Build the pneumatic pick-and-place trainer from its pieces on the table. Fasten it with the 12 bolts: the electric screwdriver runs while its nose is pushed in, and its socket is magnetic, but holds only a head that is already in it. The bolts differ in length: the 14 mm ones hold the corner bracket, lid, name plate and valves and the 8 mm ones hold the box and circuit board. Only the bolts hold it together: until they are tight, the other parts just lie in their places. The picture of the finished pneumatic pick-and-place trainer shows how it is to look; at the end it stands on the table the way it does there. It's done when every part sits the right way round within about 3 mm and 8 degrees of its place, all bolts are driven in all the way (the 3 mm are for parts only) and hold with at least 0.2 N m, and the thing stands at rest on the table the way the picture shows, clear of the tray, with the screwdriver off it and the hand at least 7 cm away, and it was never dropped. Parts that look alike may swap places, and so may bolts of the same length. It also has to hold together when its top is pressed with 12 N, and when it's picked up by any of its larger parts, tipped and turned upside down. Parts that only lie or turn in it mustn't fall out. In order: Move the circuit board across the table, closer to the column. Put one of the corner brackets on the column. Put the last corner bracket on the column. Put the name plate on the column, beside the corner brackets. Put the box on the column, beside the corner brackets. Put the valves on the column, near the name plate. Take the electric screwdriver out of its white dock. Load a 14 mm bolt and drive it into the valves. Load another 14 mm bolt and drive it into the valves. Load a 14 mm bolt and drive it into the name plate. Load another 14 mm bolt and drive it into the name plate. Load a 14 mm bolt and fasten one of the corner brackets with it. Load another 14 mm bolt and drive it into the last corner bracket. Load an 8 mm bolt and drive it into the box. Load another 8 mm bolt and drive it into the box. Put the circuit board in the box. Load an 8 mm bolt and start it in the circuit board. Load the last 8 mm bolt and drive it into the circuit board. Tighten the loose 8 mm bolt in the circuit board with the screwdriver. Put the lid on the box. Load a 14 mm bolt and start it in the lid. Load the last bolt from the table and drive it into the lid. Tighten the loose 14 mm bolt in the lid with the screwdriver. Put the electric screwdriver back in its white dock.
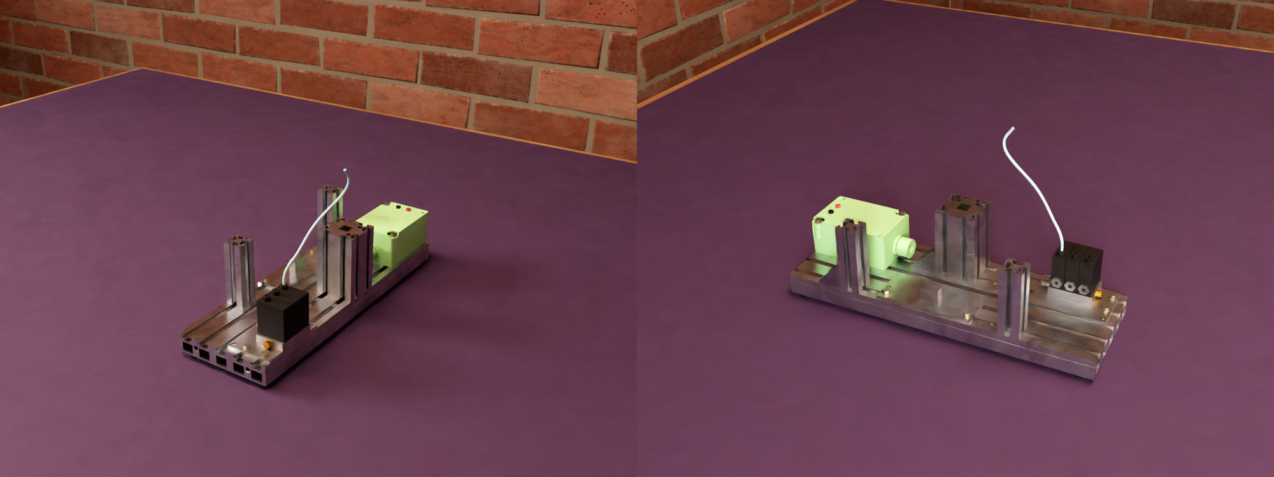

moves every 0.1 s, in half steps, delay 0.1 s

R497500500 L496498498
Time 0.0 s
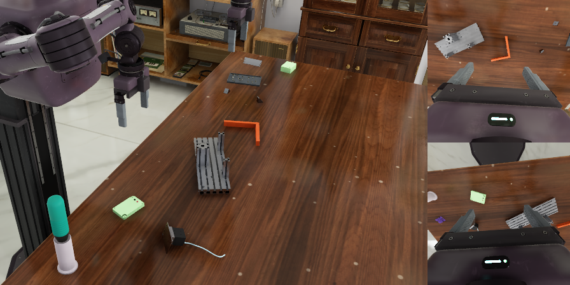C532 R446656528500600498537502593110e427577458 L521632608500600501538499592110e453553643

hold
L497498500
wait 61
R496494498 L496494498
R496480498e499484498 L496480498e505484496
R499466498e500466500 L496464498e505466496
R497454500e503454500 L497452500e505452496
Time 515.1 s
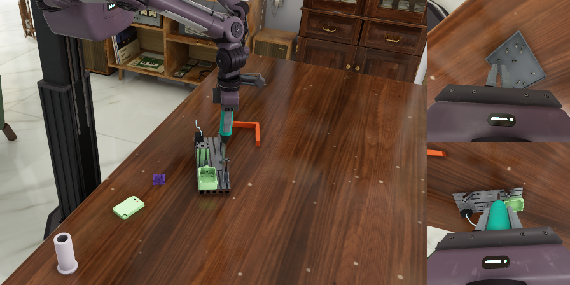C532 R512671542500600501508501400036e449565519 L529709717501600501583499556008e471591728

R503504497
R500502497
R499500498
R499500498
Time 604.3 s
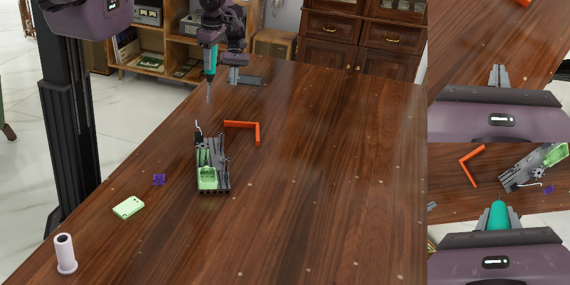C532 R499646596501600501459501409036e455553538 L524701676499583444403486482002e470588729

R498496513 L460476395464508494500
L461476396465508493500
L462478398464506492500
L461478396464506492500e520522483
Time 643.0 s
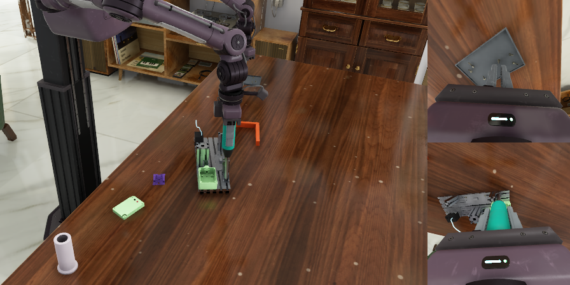C532 R514675528501600500508500400036e446570514 L537710727500600500436500576008e474598725

hold
R500504500
hold
R497504500
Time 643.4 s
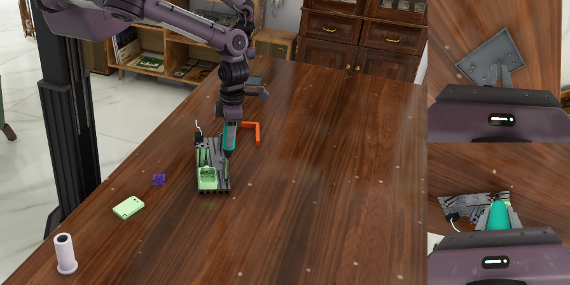C532 R514675528500600500508500400036e447571515 L537710727500600500436500576008e474598725

R497506500
hold
hold
R496506498
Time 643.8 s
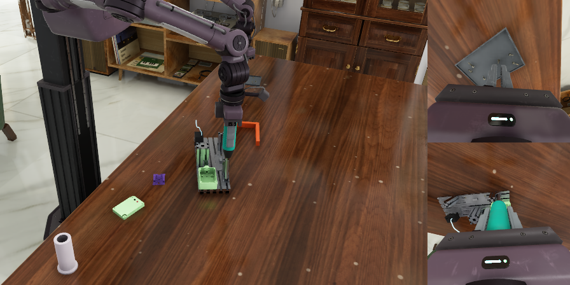C532 R514675528500600500508500400036e448571515 L537710727500600500436500576008e474598725

R497508500
hold
R497508500
hold
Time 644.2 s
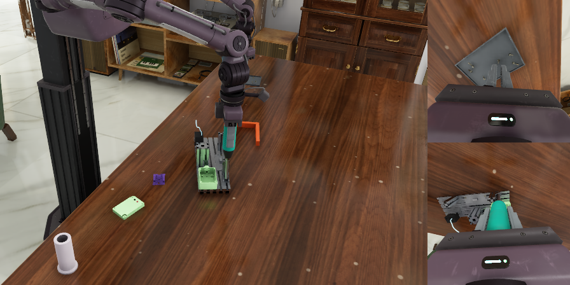C532 R514676528500600500508500400036e448571516 L537710727500600500436500576008e474598725

R496508498
hold
hold
hold
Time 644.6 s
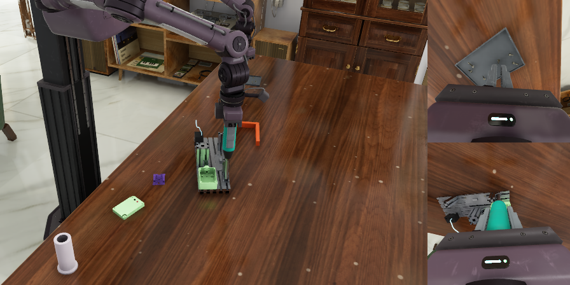C532 R514676528500600500508500400036e448571515 L537710727500600500436500576008e474598725

hold
R496508498
hold
R496508498502500499500
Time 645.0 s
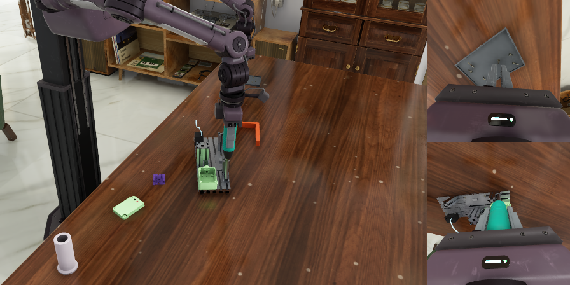C532 R514676528500600500508500400036e448572515 L537710727500600500436500576008e474598725

hold
hold
hold
hold
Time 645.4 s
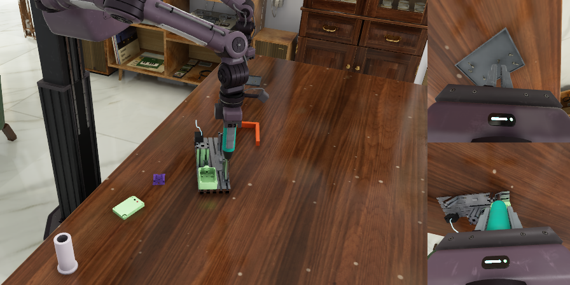C532 R514676528500600501508501400036e447572515 L537710727500600500436500576008e474598725

hold
hold
hold
hold
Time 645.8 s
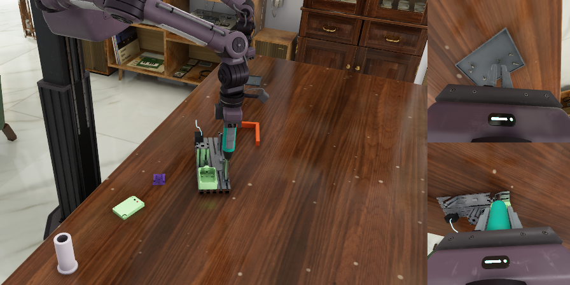C532 R514676528500600500508500400036e447572515 L537710727500600500436500576008e474598725

L499500498
R496508498 L499506498500504500500
L499514498501506502500
L499516498501506502500
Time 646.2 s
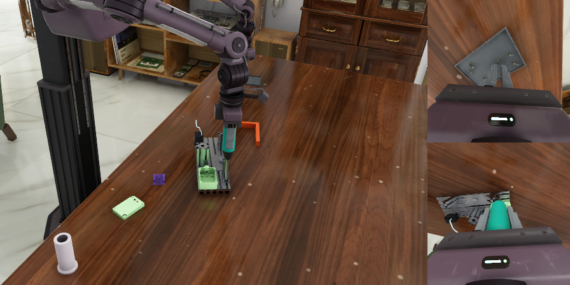C532 R514676528500600501508501400036e447572515 L537711727499600500437500578008e474598724

R497508500 L499514498500506500500
L499512498
L499508498
R496508498
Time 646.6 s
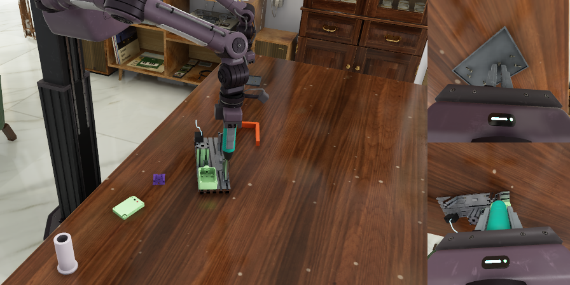C532 R514677528500600500508500400036e448572515 L537715727499600500440499580008e476601722

hold
L499498498500500500503
L499498498500500500503
R497508500 L497498497500500500503
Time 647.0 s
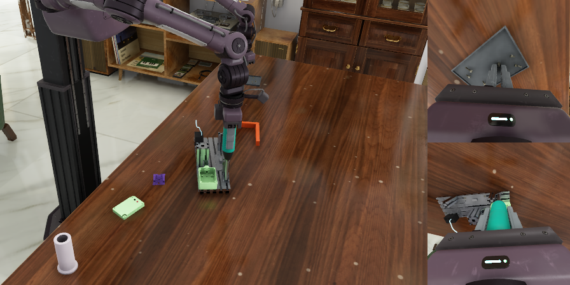C532 R514677528500600501508501400036e447572515 L537715727499600500439499580008e476601722

L497496497500500500503
L497496500500500500496
hold
hold
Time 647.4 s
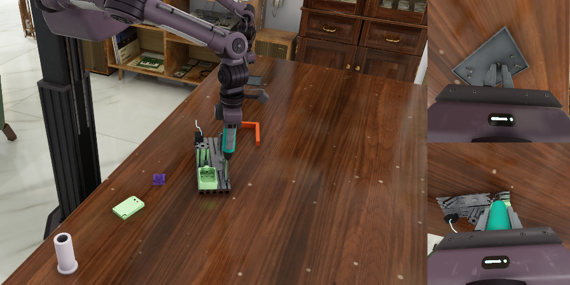C532 R514677528500600500508500400036e448572515 L537715727499600500439499580011e476601722

L495498497
L493498495
R497508500 L493498495
hold
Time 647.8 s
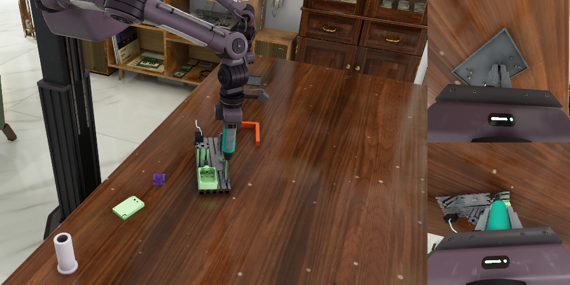C532 R514677528500600500509500400036e448572515 L537715726499600500440499580005e476601722

L499500498
L499502498
L499502498
R497510500
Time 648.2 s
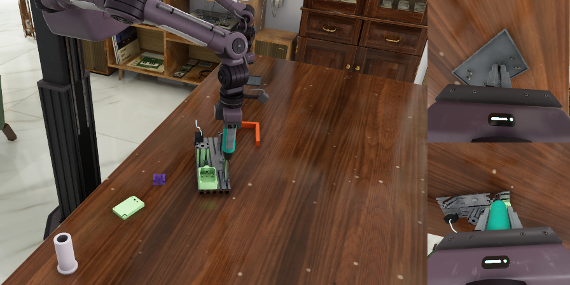C532 R514677528500600500508500400036e448572515 L537715726499600500439499580005e476601722

L497500500500500500495
hold
hold
hold
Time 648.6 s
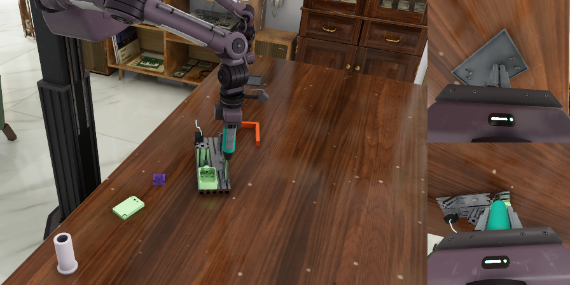C532 R514677528500600500508500400036e448572515 L536715727499600500439499580002e476601722

hold
hold
hold
hold
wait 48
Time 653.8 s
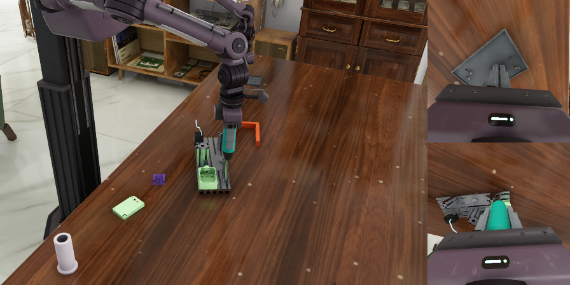C532 R514677528500600500508500400036e448572516 L536715727499600500439499580002e476601722

hold
hold
hold
hold
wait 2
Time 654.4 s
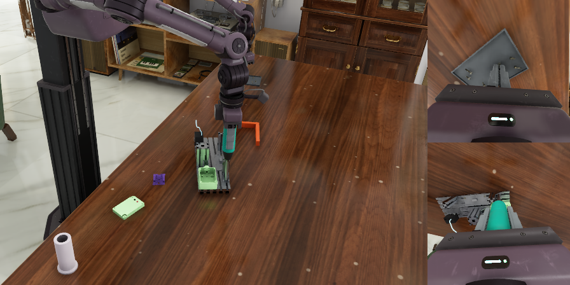C532 R514677528500600500508500400036e448572516 L536715727499600500439499580002e476601722

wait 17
R497506500 L497494497
R497496500 L497482497
R497484500 L496470493499508498500e498478510
R497474500 L492468481494524500500
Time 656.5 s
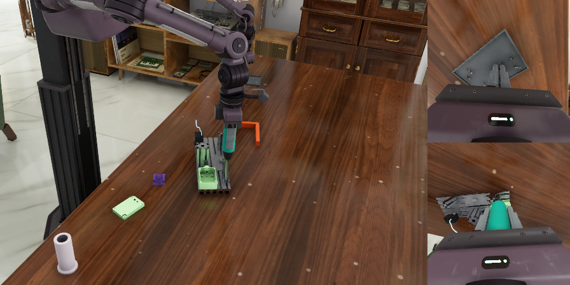C532 R514676528500600500508500400036e448572515 L537714726499600500440499580002e476600723

R497454500 L487472466489542499500
R497432500 L482480455485556497500
R496422501 L480484449482564494500
R497418500 L480488443482568492500
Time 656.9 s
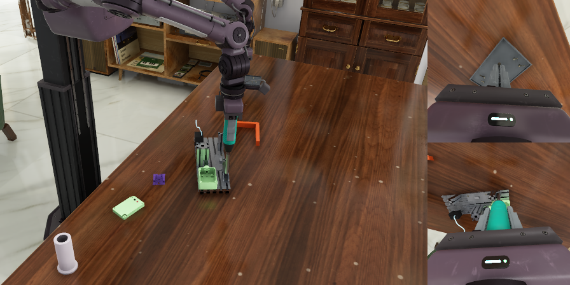C532 R514668528500600501508501400036e446567514 L535708720499600493466506594002e473595726

R495428507 L482490445482568489500
R493448519500504500500 L480492443482568489500
R488466544500510500500 L480490443481568487500
R482478574500516500500 L480488443481566484500
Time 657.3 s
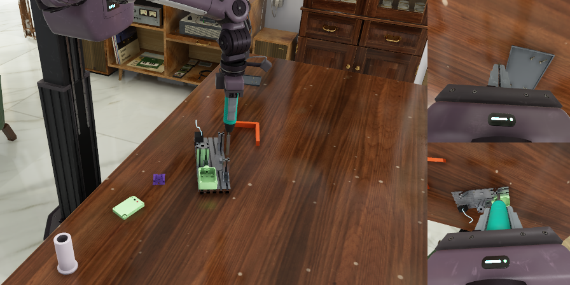C532 R513653530501600501507501400036e443559514 L531706707499598480518520596002e470593728

R479482595500520500500 L479488444482566482500
R477486602500522500500e522494531 L479488444482566479500
R477488602500522500500e524482543 L480488443482564476500
R475488600501522502500 L480488440481564474500
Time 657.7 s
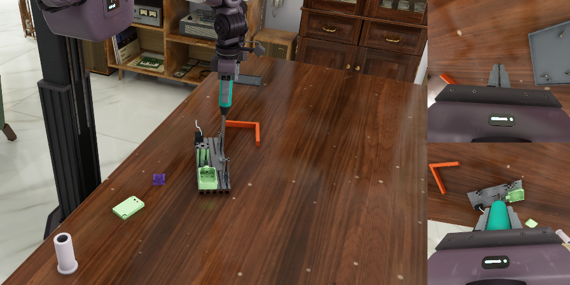C532 R510649550501600500492501400036e445558517 L527704694499594467566526571002e469591730

R474488599503522500500 L479488442481564472500
R472492600502522499500e528492548 L480488443481562469500
R474492599500522500500e528480560 L482488445481560469500
R475490597500524500500 L482490445481560466500
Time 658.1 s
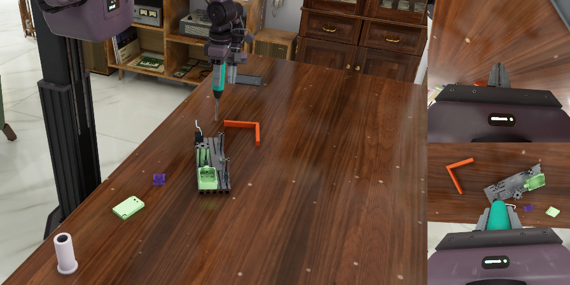C532 R505648572501600501476501403036e450555526 L523702682499589455595515528002e467590731

R477490590500522500500e524496559 L482490445482558463500
R480490578500518500500e517486559 L483488443482556463500
R484492561502514499500 L483486443482556460500
R489494539502508499500 L482486445482554457500
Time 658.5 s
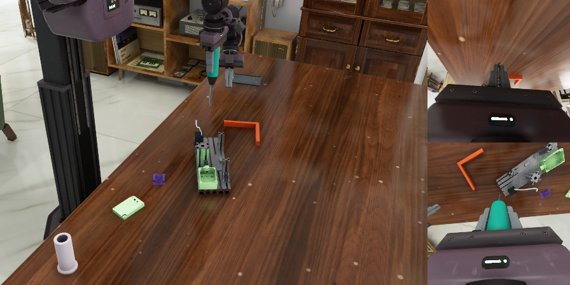C532 R500646593501600500460501408036e455552538 L519700669499582443598489483002e467591731

R492496518501504502500 L479486444481552456500
R495496507 L480488443481552453500
L482488445482550452500e510504494
L481486448481548450500
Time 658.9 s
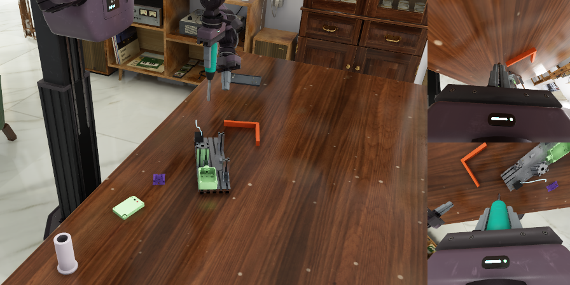C532 R499646599501600501456501410036e456553542 L516697657500573432573454450002e467591731

L482484445480546449500
L479486447483544449500
R496496498 L479486447483544446500
L481486448482542445500
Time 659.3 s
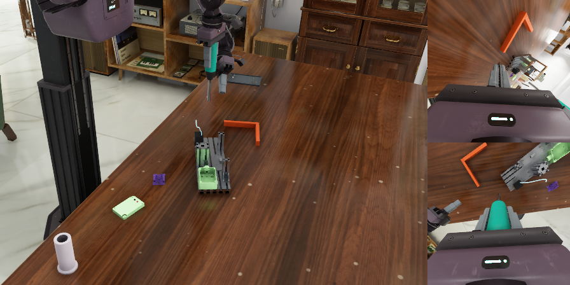C532 R499646599501600501456501410036e456553542 L512694645500563422529426440002e468592730

L481486448482540445500
L483488446482538442500
L482488445480534440500
L480486446480532440500
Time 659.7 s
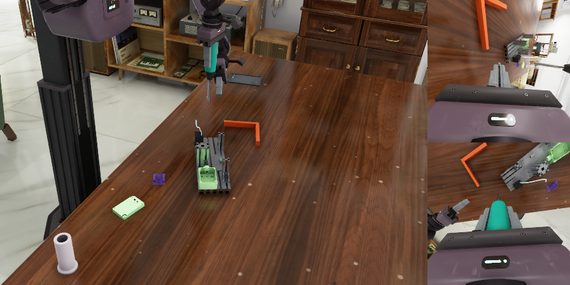C532 R499646599501600501457501410036e456553542 L508692633499552415476417450002e470596728

L480486446482532439500
L481488448481530438500
L481488448481528438500e522522476
L481486448482524436500
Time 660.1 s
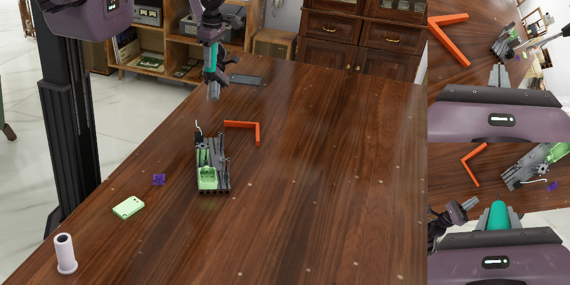C532 R499646599501600501457501410036e456553542 L505689622499539408430434473002e473600725

L482486445482522433500
L480486446482520433500
L483486446482516439500
L486488444485514449500
